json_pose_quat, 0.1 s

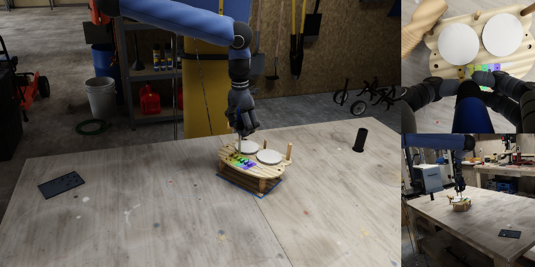R 687 128 194, 0 8 -100, 82 57 4, 15, tips 0 -21 158, 15 14 160, -15 18 160. Base. Camera 1749 16 793, -87 -3 -50, -4 100 0
{"arm": {"position": [0.687, 0.128, 0.194], "rotation": [0.019, -0.464, -0.885, -0.033], "gripper": 0.015, "thumb": [0.000, -0.021, 0.158], "index": [0.015, 0.014, 0.160], "middle": [-0.015, 0.018, 0.160]}, "base": [0.000, 0.000, 0.000]}

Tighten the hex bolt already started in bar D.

{"arm": {"position": [0.688, 0.128, 0.195], "gripper": 0.000, "thumb": [0.000, -0.005, 0.148], "index": [0.015, 0.001, 0.152], "middle": [-0.015, 0.003, 0.152]}, "base": [0.000, 0.000, 0.001]}
